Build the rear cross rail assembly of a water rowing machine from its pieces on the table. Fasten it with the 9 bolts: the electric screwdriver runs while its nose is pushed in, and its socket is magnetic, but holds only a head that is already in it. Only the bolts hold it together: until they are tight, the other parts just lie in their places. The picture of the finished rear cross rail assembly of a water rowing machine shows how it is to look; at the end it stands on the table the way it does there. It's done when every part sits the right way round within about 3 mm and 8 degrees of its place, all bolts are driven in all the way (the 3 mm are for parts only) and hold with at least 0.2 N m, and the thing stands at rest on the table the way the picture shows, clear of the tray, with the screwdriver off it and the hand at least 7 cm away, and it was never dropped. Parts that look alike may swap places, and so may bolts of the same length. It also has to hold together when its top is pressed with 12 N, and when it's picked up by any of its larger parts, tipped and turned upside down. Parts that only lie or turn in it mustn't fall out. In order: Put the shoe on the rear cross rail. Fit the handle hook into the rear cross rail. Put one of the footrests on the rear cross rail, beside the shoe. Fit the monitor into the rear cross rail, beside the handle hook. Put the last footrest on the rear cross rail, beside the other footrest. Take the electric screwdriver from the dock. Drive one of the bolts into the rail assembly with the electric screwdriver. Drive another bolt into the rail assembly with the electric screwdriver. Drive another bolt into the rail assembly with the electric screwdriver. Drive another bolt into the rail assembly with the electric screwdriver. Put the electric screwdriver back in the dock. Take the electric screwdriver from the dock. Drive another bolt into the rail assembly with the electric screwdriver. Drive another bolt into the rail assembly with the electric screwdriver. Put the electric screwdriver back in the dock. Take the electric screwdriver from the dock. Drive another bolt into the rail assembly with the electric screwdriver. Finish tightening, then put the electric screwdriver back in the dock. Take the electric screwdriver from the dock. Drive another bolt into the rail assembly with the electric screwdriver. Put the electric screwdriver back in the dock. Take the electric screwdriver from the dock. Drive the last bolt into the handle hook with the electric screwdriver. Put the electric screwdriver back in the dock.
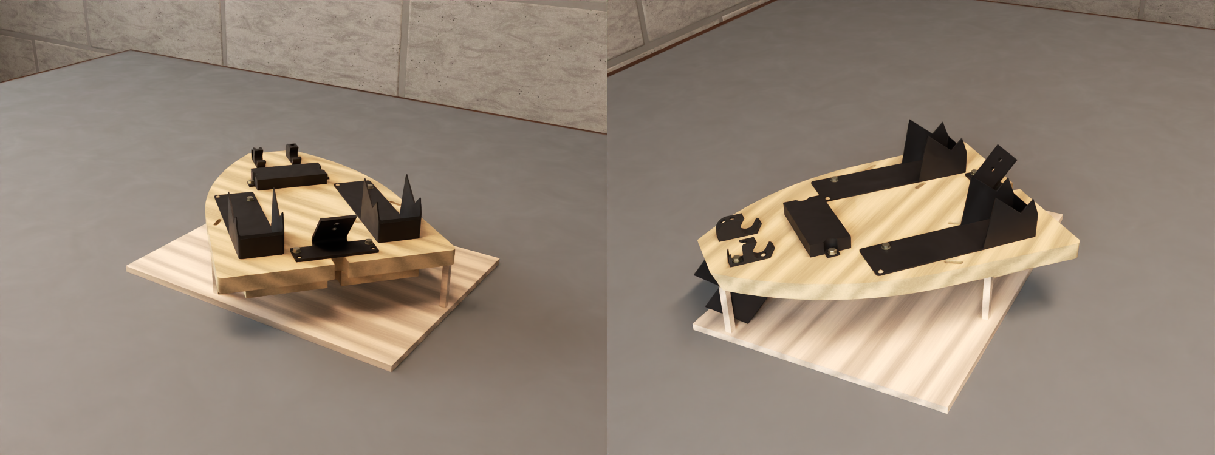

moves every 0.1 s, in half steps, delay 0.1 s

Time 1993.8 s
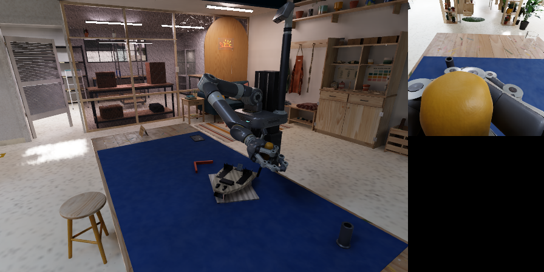C521 R578617450545538419413501451000t500483675i530458562m500499672r470460563e508540582

R551522430535504520500
R554522427532504517500
R555520426528504515500
R560512425524506514500e606510428
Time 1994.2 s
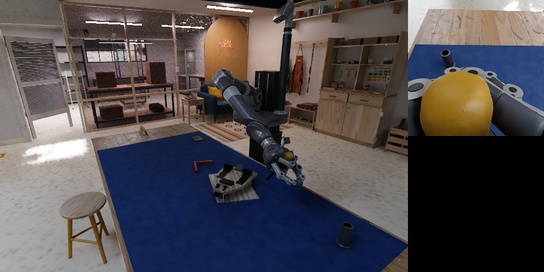C521 R589623434539560430412501453000t500483675i530458562m500499672r470460563e529537564

R562500428516506510500e600516438
R563486432504504505500
R558474439494504499500
R555462444486504493500e555512475
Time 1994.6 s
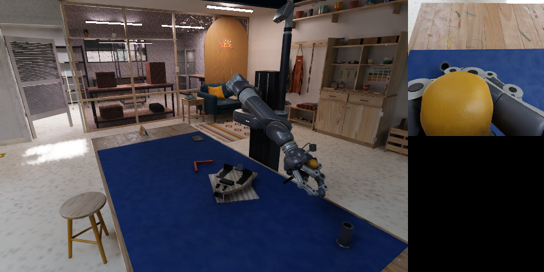C521 R602623420536564432411501454000t500483675i530458562m500499672r470460563e543542555

R551454452478504489500
R547446459471504487500
R541444468469504484500
R536446475468504483500
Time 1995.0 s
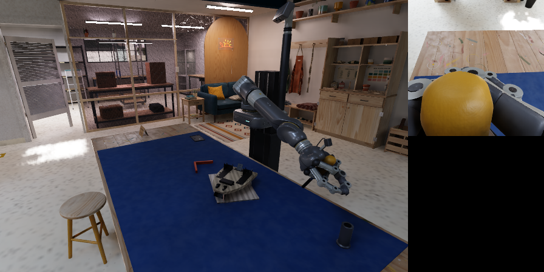C521 R615611409540545420410502457000t500483675i530458562m500499672r470460563e553545550

R539448481466502484500e526498494
R543452483467502486500t500533486
R547456482470502486500
R552454475470504486500
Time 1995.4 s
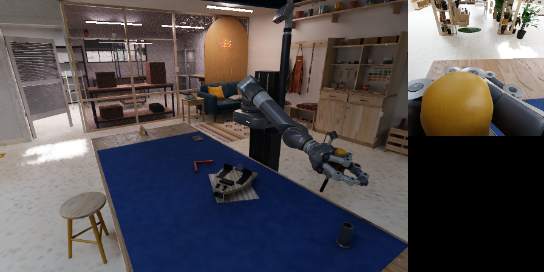C521 R625600404543519412410502457000t500483675i530458562m500498672r470460563e560546549

R555462470477504488500e546542480
R560468469482502491500
R546478475489502493500
R534486482495502497500
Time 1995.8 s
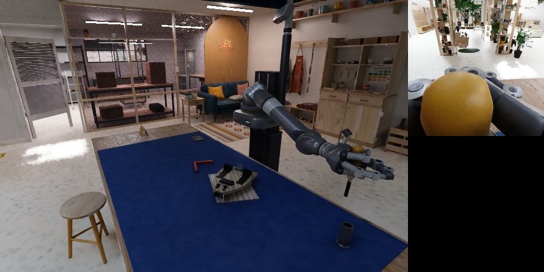C521 R637593397542503409409503458000t500483675i530458562m500498672r470460563e570555545

R518492490
hold
hold
hold
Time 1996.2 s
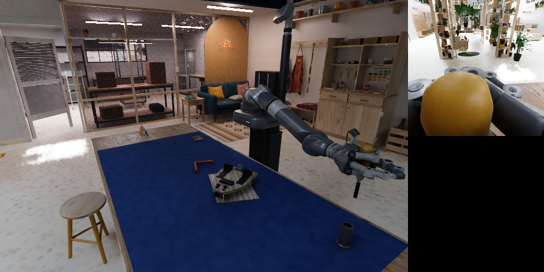C521 R639592396541501409409503459000t500483675i530458562m500498672r470460563e573557544

hold
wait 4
R498502501t500534485
R498514501
R500530500e500534500
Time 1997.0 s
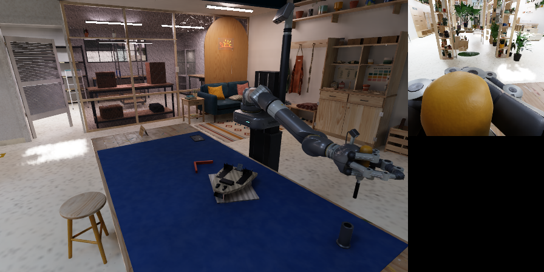C521 R639593396541501409409503459000t500483675i530458562m500498672r470460563e573557544

R500546500e500552500
R498554501e501556502
R498552501e503556503
R500552503e503558503
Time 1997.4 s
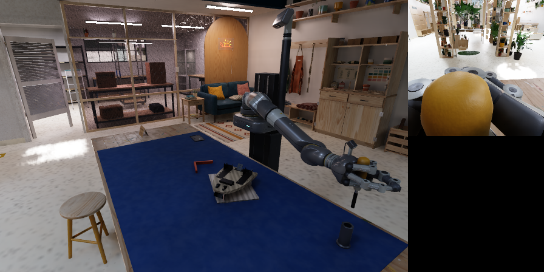C521 R639605396541501409409503459000t500483675i530458562m500498672r470460563e573570544

R500546503e503552503
R498536501e505540503
R498520501
hold
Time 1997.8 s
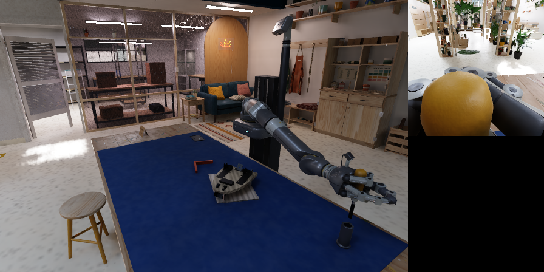C521 R639614396541501409409503459000t500483675i530458562m500498672r470460563e573578544

hold
hold
hold
hold
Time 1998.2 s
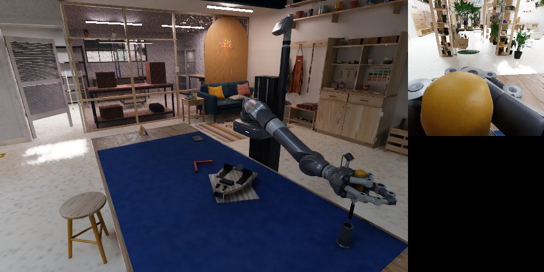C521 R639614396541501409409503459000t500483675i530458562m500498672r470460563e573578544

hold
hold
hold
hold
hold
hold
hold
hold
hold
hold
hold
hold
Rt500534484
hold
hold
hold
hold
hold
hold
hold
hold
hold
hold
hold
Rt500534485
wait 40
Rt500533485
hold
hold
hold
hold
hold
hold
R500502503
R500508503
R498516501
R498524501
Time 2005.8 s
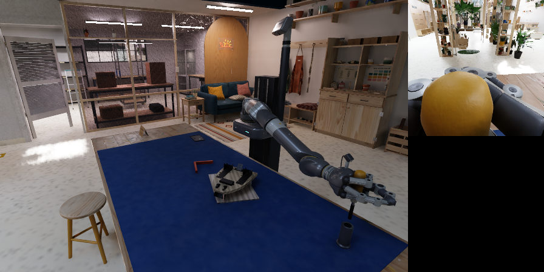C521 R639616396541501409409503459000t500483675i530458562m500498672r470460563e573579544

R500534503
R500540503
R498544504
R498548504
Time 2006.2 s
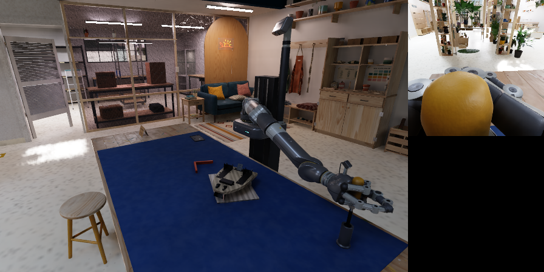C521 R639623396541502409409503459000t500483675i530458562m500498672r470460563e574583543

R500550503
R501552502
R501548502
R498540501
